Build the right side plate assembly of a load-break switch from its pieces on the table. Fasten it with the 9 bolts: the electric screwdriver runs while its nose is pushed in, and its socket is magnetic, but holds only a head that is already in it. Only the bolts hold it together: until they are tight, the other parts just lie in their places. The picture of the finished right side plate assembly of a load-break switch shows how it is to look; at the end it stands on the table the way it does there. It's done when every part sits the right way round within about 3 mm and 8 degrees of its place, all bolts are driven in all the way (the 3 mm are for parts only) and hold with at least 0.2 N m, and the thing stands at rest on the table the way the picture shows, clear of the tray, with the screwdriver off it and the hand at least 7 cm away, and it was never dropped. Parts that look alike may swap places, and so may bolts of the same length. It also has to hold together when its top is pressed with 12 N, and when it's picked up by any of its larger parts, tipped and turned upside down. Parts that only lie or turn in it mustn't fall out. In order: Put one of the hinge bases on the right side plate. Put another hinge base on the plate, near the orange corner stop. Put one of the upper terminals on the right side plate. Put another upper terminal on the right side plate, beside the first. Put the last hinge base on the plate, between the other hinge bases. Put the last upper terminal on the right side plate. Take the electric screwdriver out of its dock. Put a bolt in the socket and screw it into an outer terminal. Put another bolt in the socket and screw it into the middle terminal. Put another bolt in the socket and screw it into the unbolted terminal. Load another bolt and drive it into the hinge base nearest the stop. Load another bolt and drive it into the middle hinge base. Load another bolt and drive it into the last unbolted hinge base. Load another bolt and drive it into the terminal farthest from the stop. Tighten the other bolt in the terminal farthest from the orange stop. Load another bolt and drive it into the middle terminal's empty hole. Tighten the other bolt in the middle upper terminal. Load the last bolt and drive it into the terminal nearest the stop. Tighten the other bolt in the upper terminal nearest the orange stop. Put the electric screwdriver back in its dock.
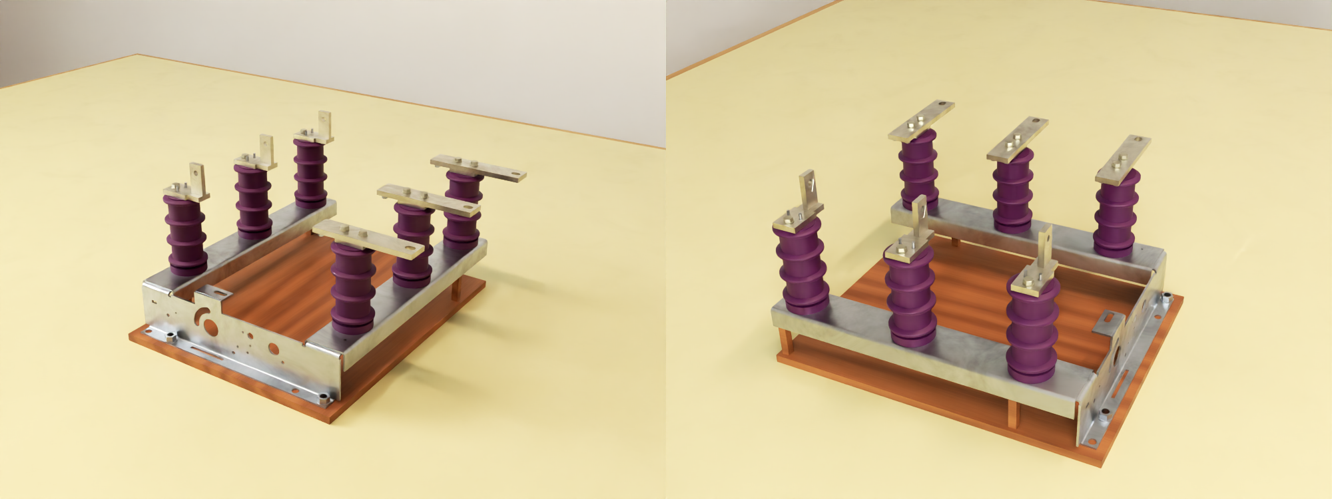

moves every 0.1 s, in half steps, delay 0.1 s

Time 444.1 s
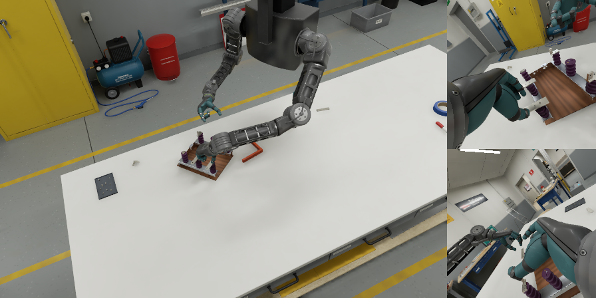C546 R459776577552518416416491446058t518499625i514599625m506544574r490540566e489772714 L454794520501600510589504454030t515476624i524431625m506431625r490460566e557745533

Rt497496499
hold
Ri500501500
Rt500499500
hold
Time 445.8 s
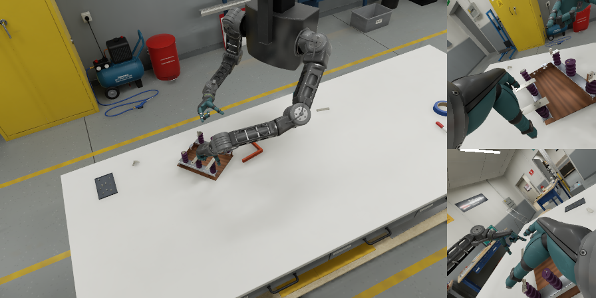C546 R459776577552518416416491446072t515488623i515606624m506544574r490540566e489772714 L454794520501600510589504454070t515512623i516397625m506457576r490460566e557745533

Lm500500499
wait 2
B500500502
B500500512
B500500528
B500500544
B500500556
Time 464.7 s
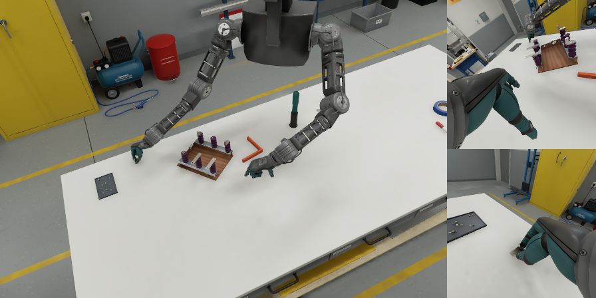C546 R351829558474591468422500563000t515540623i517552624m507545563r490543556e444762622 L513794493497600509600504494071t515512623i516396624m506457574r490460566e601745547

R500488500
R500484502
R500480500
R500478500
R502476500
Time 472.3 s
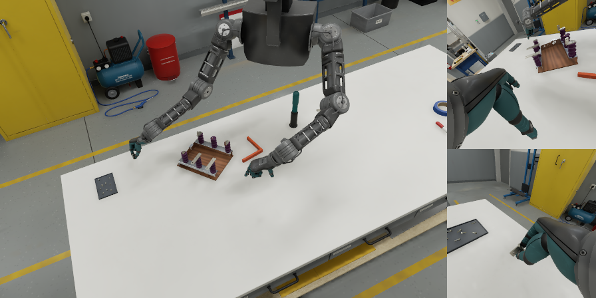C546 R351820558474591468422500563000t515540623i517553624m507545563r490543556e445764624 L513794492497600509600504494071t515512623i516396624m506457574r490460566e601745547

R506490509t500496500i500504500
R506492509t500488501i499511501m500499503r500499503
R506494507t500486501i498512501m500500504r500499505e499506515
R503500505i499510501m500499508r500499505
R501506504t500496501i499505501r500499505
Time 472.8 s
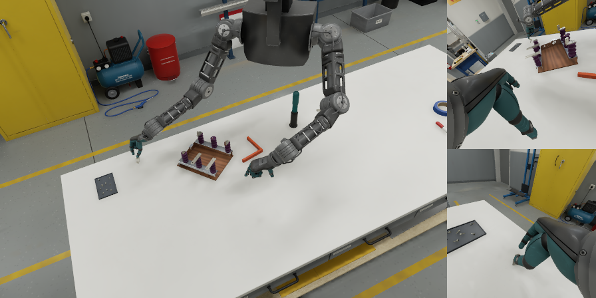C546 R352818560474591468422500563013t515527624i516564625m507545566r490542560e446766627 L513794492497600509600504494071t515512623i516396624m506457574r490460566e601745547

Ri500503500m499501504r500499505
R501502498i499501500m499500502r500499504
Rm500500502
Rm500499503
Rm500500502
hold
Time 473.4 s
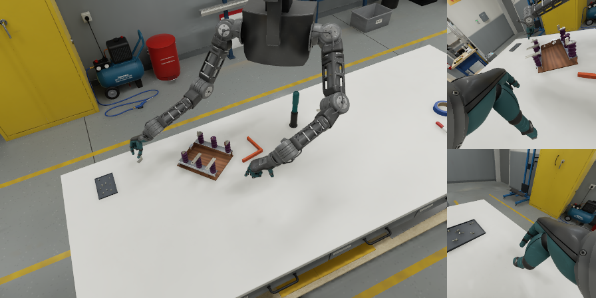C546 R352819560474591468422500563016t515525625i515569625m506543574r490541565e446766627 L513794493497600509600504494071t515512623i516396624m506457574r490460566e601745547

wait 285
R500498502t500505499i500495500
R504496507502498500500
R507492513503496497500t500504500
R513490519507492494500t500505499i501496499
R516490523511490493500t501510498i502491498m500500497r500500498
R514492523511490493500t501514496i502488496r500500497
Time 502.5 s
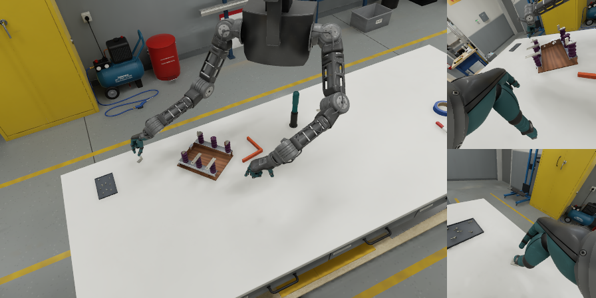C546 R354818563477592469420500560008t515530624i515564625m506544574r490541566e447767630 L513794492497600509600504494071t515512623i516396624m506457574r490460566e601745547

R511496518507494494500t501509497i501491497m500500497r500500497
R507502511505496497500t499492502i498507502m500500502r500499502
R503506503
R500504502r500500503
Rm500500501
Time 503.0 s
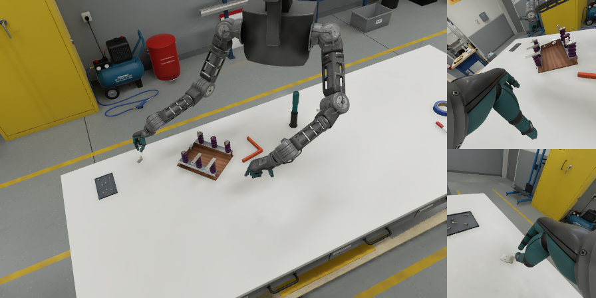C546 R357817567483595474417500556004t515534623i516561625m506544573r490540565e447769634 L513794493497600509600504494071t515512623i516396624m506457574r490460566e601745547

Rm500500501
hold
R500500498
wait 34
R500502500
R500506498
R497510495500500498500
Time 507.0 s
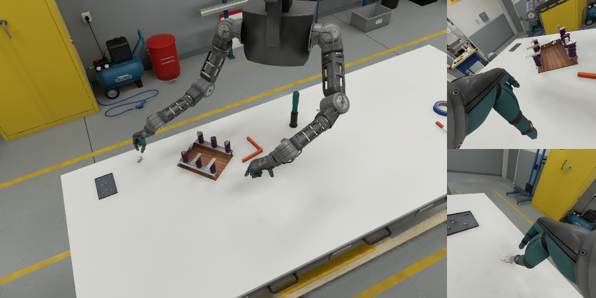C546 R357818567483595474417500556008t515530624i515563625m506544574r490540566e447769634 L513794492497600509600504494071t515512623i516396624m506457574r490460566e601745547

R496518491
R495524489
R498530490
R499530494
R499524496
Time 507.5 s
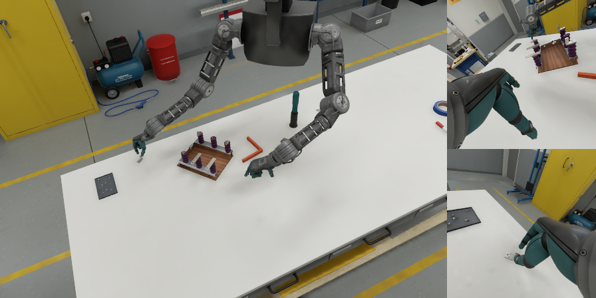C546 R356823565484595474417501556008t515530624i515563625m506544574r490540566e446767631 L513794492497600509600504494071t515512623i516396624m506457574r490460566e601745547

R500518500
R500512500
hold
R500502500
hold
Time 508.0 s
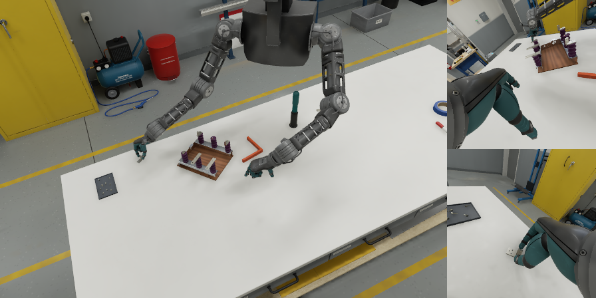C546 R356827564483595474417501556008t515530624i515563625m506544574r490540566e446767629 L513794492497600509600504494071t515512623i516396624m506457574r490460566e601745547

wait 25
Rt500502500i500498500
Rt500505500i501496500
hold
Rt500504500i501496500
Rt500504500i500496500
Rt500504500i500496500
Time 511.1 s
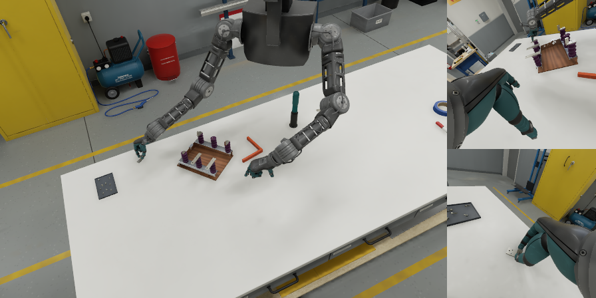C546 R356828564483595474417501556002t515535624i516559625m506544574r490540566e446767629 L513794493497600509600504494071t515512623i516396624m506457574r490460566e601745547

Rt500504500i500496500
Rt500504500i501496500
Rt499500500i501495500
Rt500503499i500497499
Rt501508497i501493497m500500498r500500498
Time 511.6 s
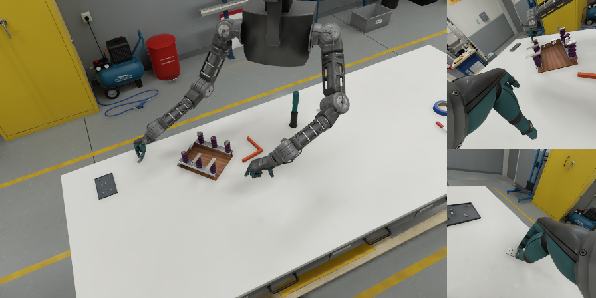C546 R356827564483595474417501556000t515538625i517555626m506544574r490540566e446767630 L513794493497600509600504494071t515512623i516396624m506457574r490460566e601745547

Rt501512496i501490495m500500497r500500497
Ri501493496m500500497r500500497
Rm500500497r500500497
Ri502491496m500500497r500500497
Rt502508497m500500497r500500497
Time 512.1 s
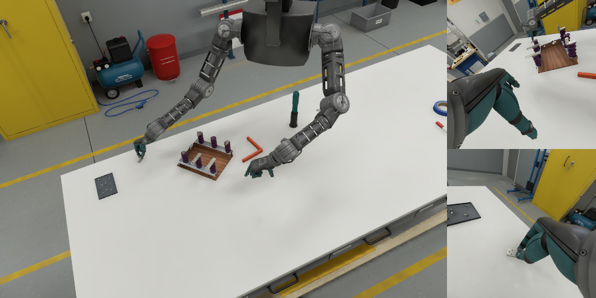C546 R356828564483595474417501556000t515540624i516554625m506544571r490540563e446767630 L513794493497600509600504494071t515512623i516396624m506457574r490460566e601745547

Rm500500497r500500497
Rm500500497r500501497
Rm500500497
Rm500500497r500501498
Rm500500497r500501498
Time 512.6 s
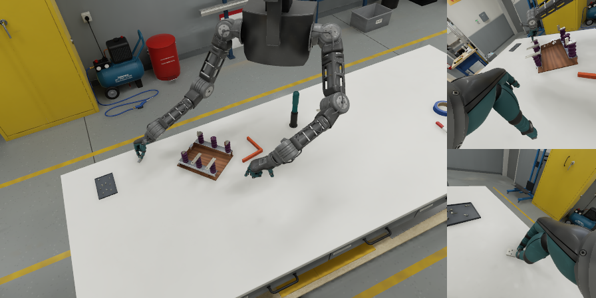C546 R356828564483595474417501556000t515540624i517554625m506544566r490541558e446767629 L513794493497600509600504494071t515512623i516396624m506457574r490460566e601745547

Rm500501498
Rm500501498r500501499
R500498500t502508497
R500496500
R500494500
R500492500
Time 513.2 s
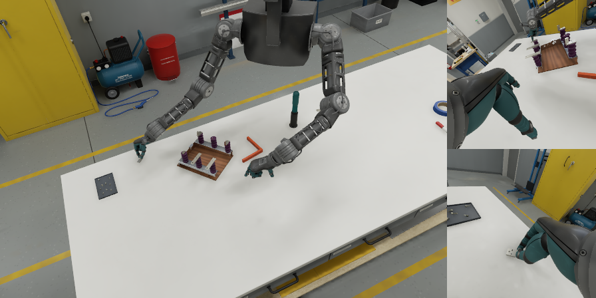C546 R356827564483595474417501556000t515540624i517554625m506545562r490543556e446767630 L513794493497600509600504494071t515512623i516396624m506457574r490460566e601745547

R500488500
R500484500
R500480500
R500478500t502508498
R500476500
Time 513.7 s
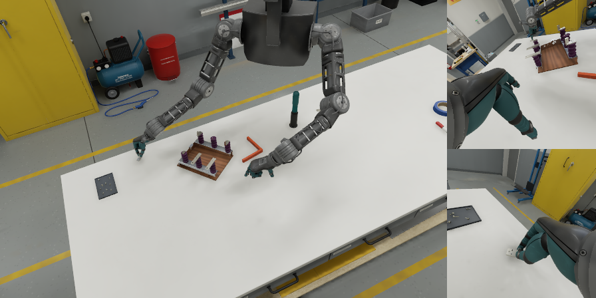C546 R356823564483595474417501556000t515540623i517554625m506545562r490543556e446767630 L513794493497600509600504494071t515512623i516396624m506457574r490460566e601745547

R498476500
R498482500t503508497
hold
hold
hold
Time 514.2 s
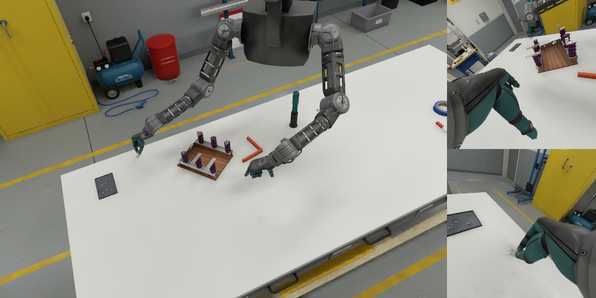C546 R356819564483595474417501556000t516540624i517554625m506545562r490543556e446767631 L513794493497600509600504494071t515512623i516396624m506457574r490460566e601745547

hold
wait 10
Ri501489496
hold
Ri501490496
hold
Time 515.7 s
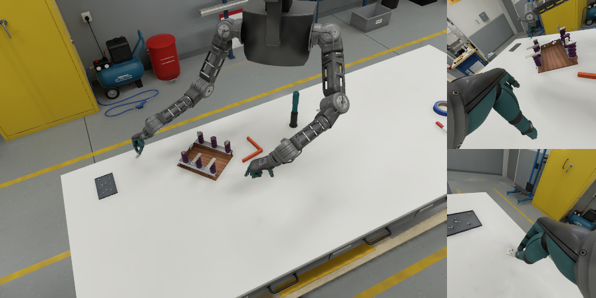C546 R356819564483595474417501556000t516540624i516554625m506545562r490543556e446767631 L513794493497600509600504494071t515512623i516396624m506457574r490460566e601745547

hold
hold
hold
hold
hold
hold
Rt502509497
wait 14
Rt501508497
hold
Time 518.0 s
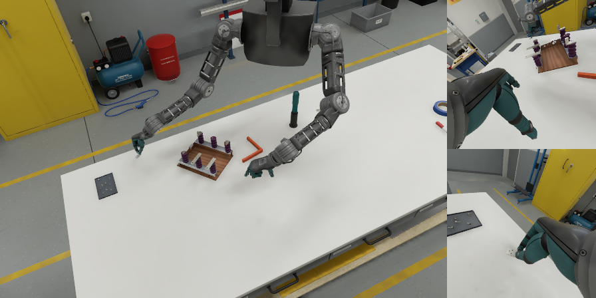C546 R356819564483595474417501556000t516540624i516554625m506545562r490543556e446767631 L513794493497600509600504494071t515512623i516396624m506457574r490460566e601745547

hold
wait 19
Ri502490496
hold
hold
hold
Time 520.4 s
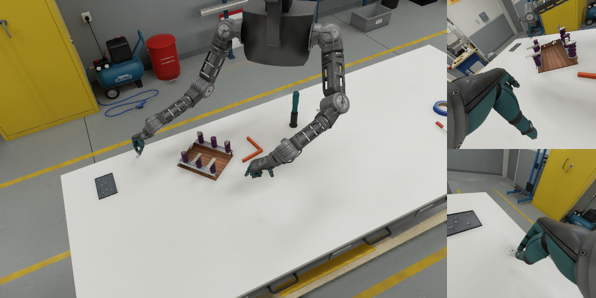C546 R356819564483595474417501556000t515540624i517553625m506545562r490543556e446767631 L513794493497600509600504494071t515512623i516396624m506457574r490460566e601745547

hold
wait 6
Rt502509498
hold
hold
hold
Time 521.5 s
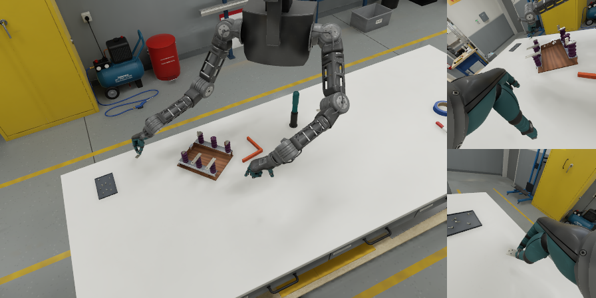C546 R356819564483595474417501556000t516540624i517554625m506545562r490543556e446767631 L513794493497600509600504494071t515512623i516396624m506457574r490460566e601745547

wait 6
R502496501500498500500
R506492501500494500500
R515488501500486498500
R521480501500478498500
R525476502500472498500
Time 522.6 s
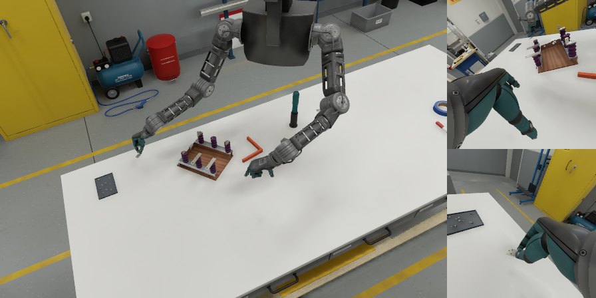C546 R357817564485595473414501551000t516540624i517554625m506545562r490543556e447769633 L513794492497600509600504494071t515512623i516396624m506457574r490460566e601745547

R529472501500466498500t503509497e501510553
R533470500500462498500
R533468502500462500500
R533470500502462500500t502509497
R533472500502462500500
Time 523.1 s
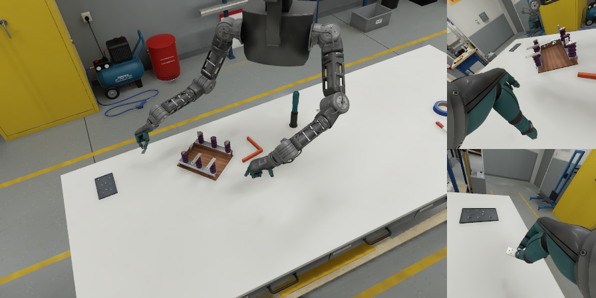C546 R366809565495595470402502522000t516540624i517554625m506545562r490543556e448771647 L512794493496600509600504494071t515512623i516396624m506457574r490460566e601745547

R533472500502464500500
R533472500502464501500
R533474500502462501500
R533474500502462501500
R531474501505464503500
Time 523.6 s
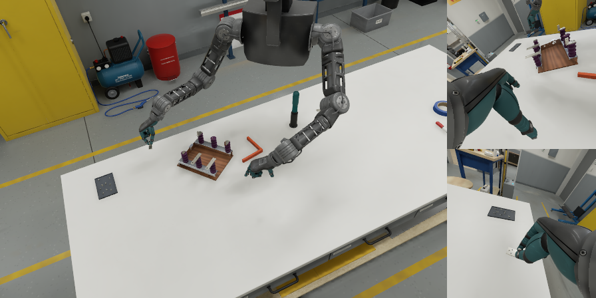C546 R375802565504596472401501487000t516540624i517554625m506545562r490543556e446770658 L513794492497600509600504494071t515512623i516396624m506457574r490460566e601745547

R531474501505464503500
R533474500505464503500e478480534
R533474500505464503500
R533474498505462503500
R533474498505462503500
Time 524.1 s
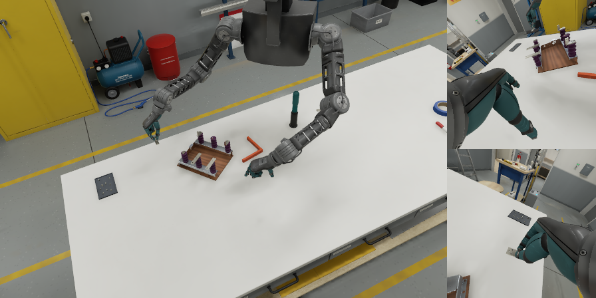C546 R384795565509597479411499454000t516540624i517554625m506545562r490543556e441766667 L513794493497600509600504494071t515512623i516396624m506457574r490460566e601745547

R533476500505464503500
R535476500505464503500
R537476499505464505500
R534478498505464505500
R534480498505464503500
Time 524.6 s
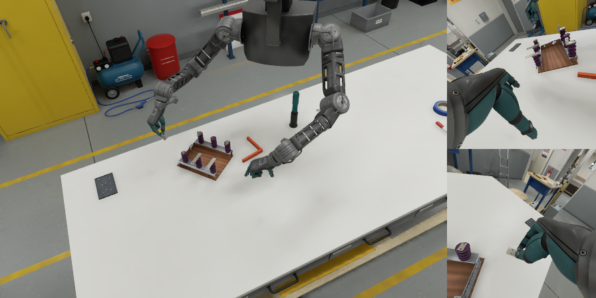C546 R394788565511599488432498426000t516540624i517554625m506545562r490543556e436760672 L513794493497600509600504494071t515512623i516396624m506457574r490460566e601745547

R535484500507464502500
R535486500507464504500
R535488500505462505500
R535492500505462503500
R537496499507464502500
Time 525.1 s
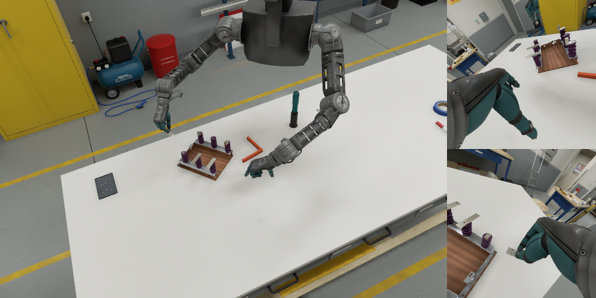C546 R403783565509600497461501408000t516540624i517554625m506545562r490543556e430755674 L513794492497600509600504494071t515512623i516396624m506457574r490460566e601745547

R537498499507464502500
R539498499506464501500
R539500499506464501500
R539502499506464501500
R539502499506464499500
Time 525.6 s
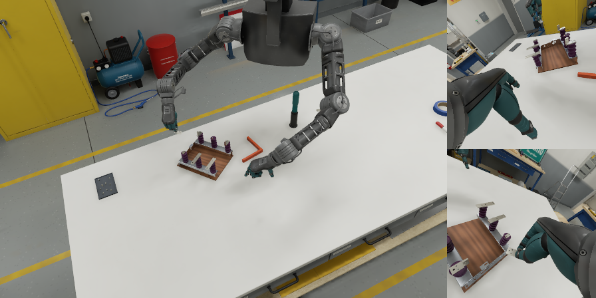C546 R413783565507600506495506400000t516540624i517554625m506545562r490543556e425750673 L513794493497600509600504494071t515512623i516396624m506457574r490460566e601745547

R541502498506464499500
R541502500506464499500
R543500500505462497500t501509497
R543502500505462495500
R543504500504464493500
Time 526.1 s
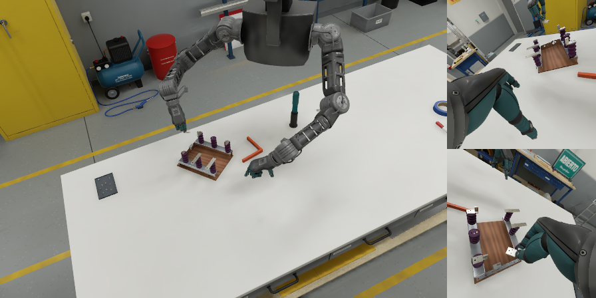C546 R425783565504599513530511405000t516540624i517554625m506545562r490543556e422747669 L513794493497600509600504494071t515512623i516396624m506457574r490460566e601745547

R545504499504466491500
R549504500504466491500
R549504500503464489500t502509497
R551506500503466487500
R553508499502468483500
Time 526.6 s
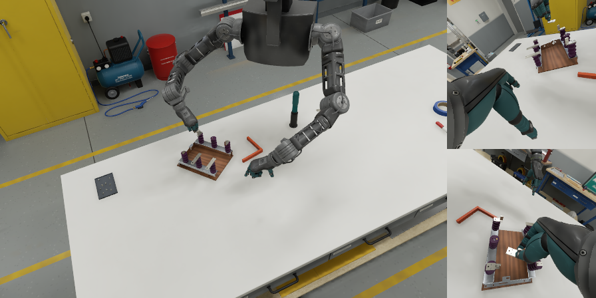C546 R438784565507598518561510421000t516540624i517554625m506545562r490543556e421749662 L513794493497600509600504494071t515512623i516396624m506457574r490460566e601745547

R554512501502468481500
R549516500502472481500
R543522500500478482500i501491497
R534528498501484485500
R523534501500490492500
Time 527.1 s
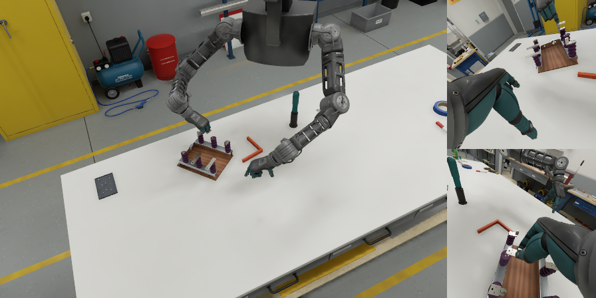C546 R452788565517596522580499441000t516540624i517554625m506545562r490543556e425754655 L513794492497600509600504494071t515512623i516396624m506457574r490460566e601745547

R510528500499496496500
R504520501
R500512500
R500506500500500500500
hold
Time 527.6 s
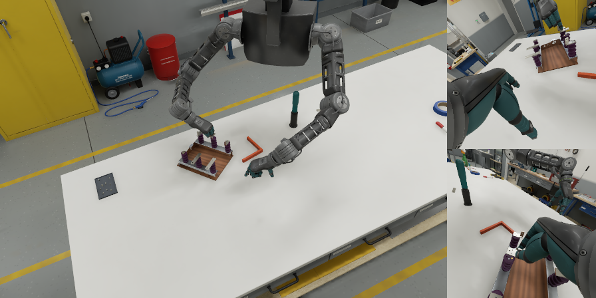C546 R456795565520595523583496445000t516540624i516554625m506545562r490543556e427756653 L513794493497600509600504494071t515512623i516396624m506457574r490460566e601745547

Ri502490496
hold
hold
hold
hold
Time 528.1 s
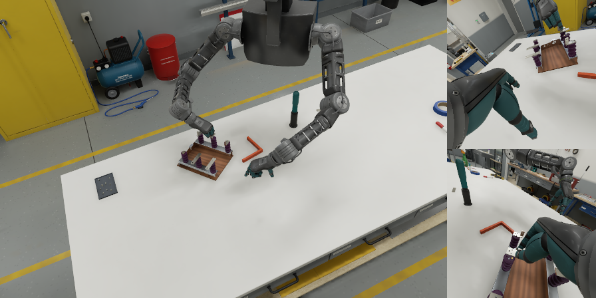C546 R456795565520595523583495445000t516540624i517554625m506545562r490543556e427756653 L513794493497600509600504494071t515512623i516396624m506457574r490460566e601745547

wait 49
R500504500502498500500
R500508500502496501500
R502512500503496503500
R502516501503496503500
R500516502
R500514500500498502500
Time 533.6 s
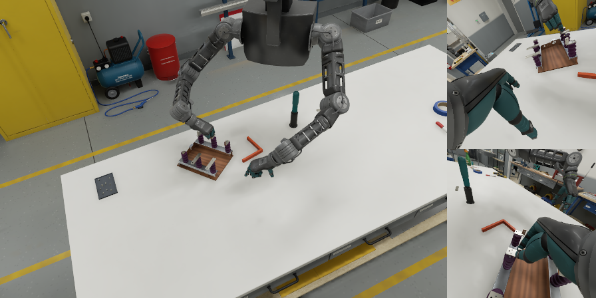C546 R456797565518595525585498447000t516540624i517554625m506545562r490543556e428757652 L513794492497600509600504494071t515512623i516396624m506457574r490460566e601745547

R500510500
hold
R500502500
hold
hold
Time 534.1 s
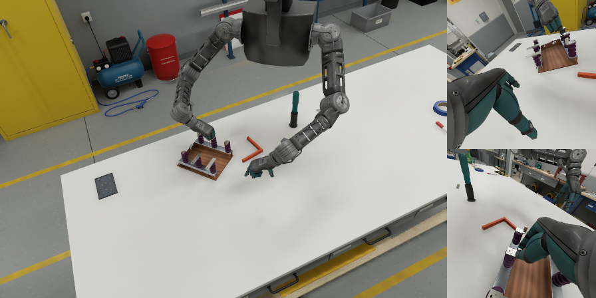C546 R456800565517595526585499448000t516540624i517554625m506545562r490543556e428757652 L513794493497600509600504494071t515512623i516396624m506457574r490460566e601745547

hold
hold
hold
hold
hold
hold
hold
hold
hold
hold
hold
Ri501491497
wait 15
R500500500500498498500i501490496
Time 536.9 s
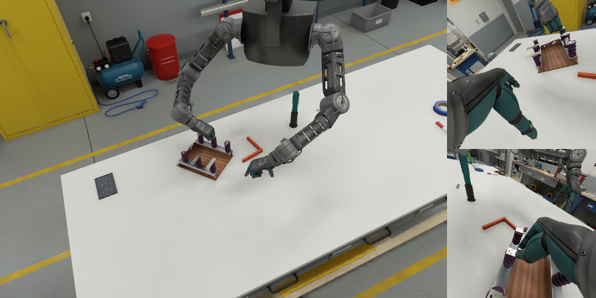C546 R456800565517595526585499448000t516540624i517554625m506545562r490543556e428757652 L513794493497600509600504494071t515512623i516396624m506457574r490460566e601745547

R502502500501496498500
R502504500
R500504500
hold
R500502500
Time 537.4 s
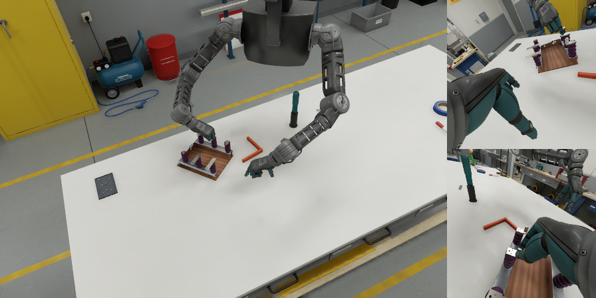C546 R456800565518595526586498449000t516540624i516554625m506545562r490543556e428757651 L513794492497600509600504494071t515512623i516396624m506457574r490460566e601745547

R500502500
R500502500
hold
R500504500
R500500500
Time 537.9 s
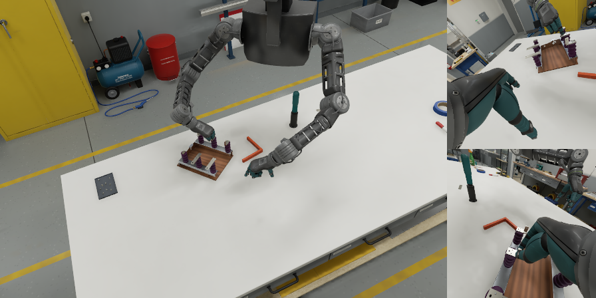C546 R456801565518595526586498449000t516540624i516554625m506545562r490543556e428757651 L513794492497600509600504494071t515512623i516396624m506457574r490460566e601745547

hold
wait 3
Rt501509497
hold
hold
hold
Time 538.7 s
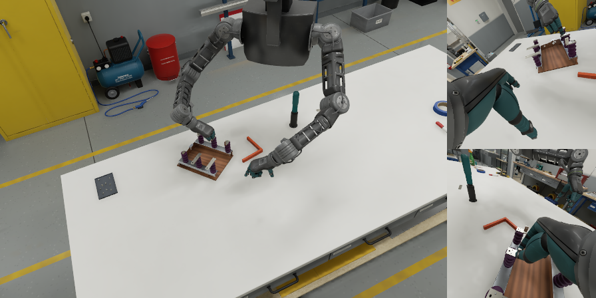C546 R456800565518595526586498449000t516540624i516554625m506545562r490543556e428757651 L513794493497600509600504494071t515512623i516396624m506457574r490460566e601745547

hold
Ri501491497
Rt501504499i501496499
Rt500499500i500501500
Rt500497500i500502500
Rt500496500i499504500
hold
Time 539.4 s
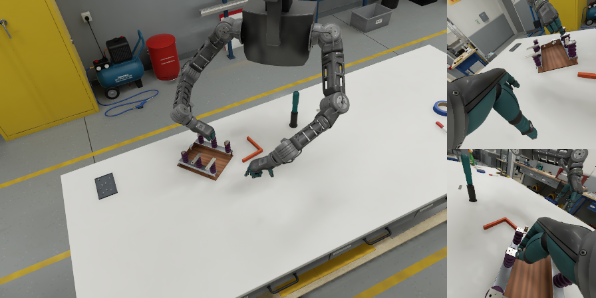C546 R456800565518595526586498449000t516538624i516555625m506545562r490543556e428757651 L513794492497600509600504494071t515512623i516396624m506457574r490460566e601745547

Rt500497500m500500501r500500501
Ri500502500m500499505r500499505
Ri500501500m500498507r500497506
Rt500496500i500505500m500498508r500498507
Rm500500506r500499505
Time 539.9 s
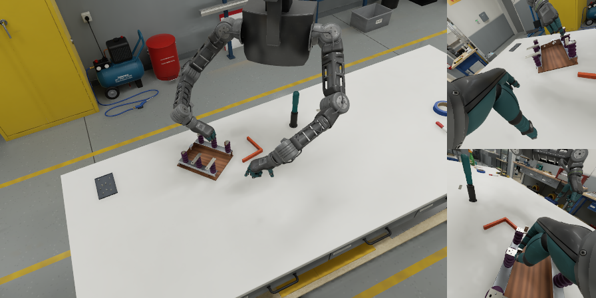C546 R456801565518595526586498449002t516534624i516559626m506544567r490541560e428757651 L513794493497600509600504494071t515512623i516396624m506457574r490460566e601745547

Rm500500504
Rm500501503r500500502
hold
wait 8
R500498502
R500494500
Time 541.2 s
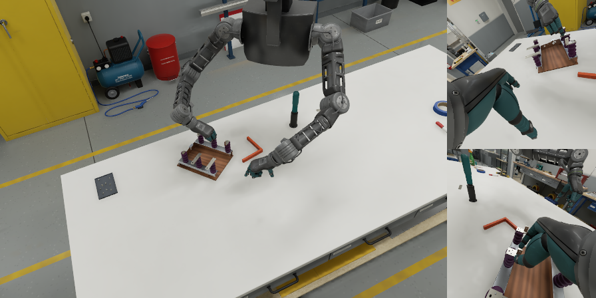C546 R456801565518595526586498449008t515531624i516564626m506544574r490540566e428757651 L513794493497600509600504494071t515512623i516396624m506457574r490460566e601745547

R500488500
R502478500
R502470500
R500468500
R498472500
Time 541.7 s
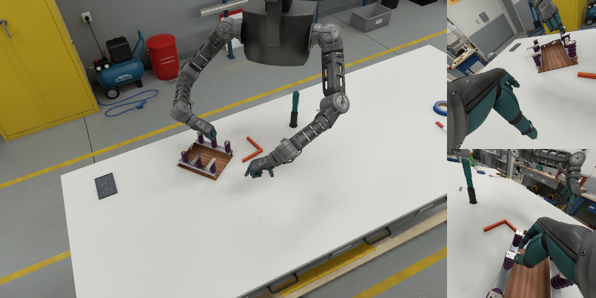C546 R456796565517595526586498449008t515531624i516564626m506544574r490540566e427756651 L513794493497600509600504494071t515512623i516396624m506457574r490460566e601745547

R500480500
R500486500
hold
hold
hold
